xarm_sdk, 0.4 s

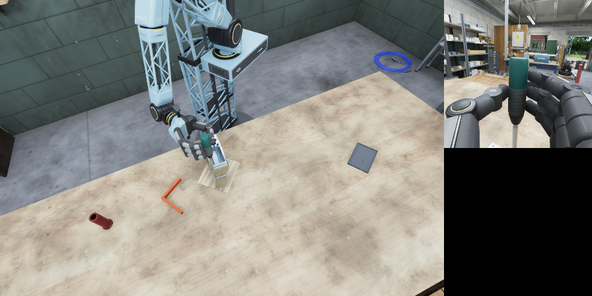R 406 -564 361, 99 -15 6, -15 -99 0, 25, tips 0 -26 175, 30 23 178, 0 23 178, -30 23 178. Base. Camera 770 -830 970, -42 39 -82, 78 62 -10
arm.set_servo_cartesian([406.1, -564.4, 361.2, -1.3, -86.7, 172.7])
arm.set_gripper_position(141)
arm.move_thumb(0.0, -25.8, 175.1)
arm.move_index(30.3, 23.1, 177.9)
arm.move_middle(0.0, 22.8, 177.6)
arm.move_ring(-30.3, 22.6, 178.0)
base.move(0.0, 0.0, 0.0)

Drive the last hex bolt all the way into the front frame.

arm.set_servo_cartesian([413.5, -563.0, 393.8, -22.6, -87.4, 194.9])
arm.set_gripper_position(56)
arm.move_thumb(0.0, -3.6, 166.1)
arm.move_index(30.3, 9.9, 173.6)
arm.move_middle(0.0, 9.4, 173.4)
arm.move_ring(-30.3, 8.9, 173.2)
